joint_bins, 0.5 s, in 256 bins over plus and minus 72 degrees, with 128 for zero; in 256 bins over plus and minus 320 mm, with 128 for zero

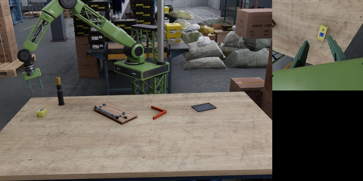R joints 7 47 94 20 47 82, 895 -47 187, -8 25 -96, 97 -22 -14, 58. Torso joints 698. Base. Camera 1541 1710 845, -61 -70 -37, -74 67 -3

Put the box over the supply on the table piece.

124 130 134 110 109 177 143 128 128 128 128
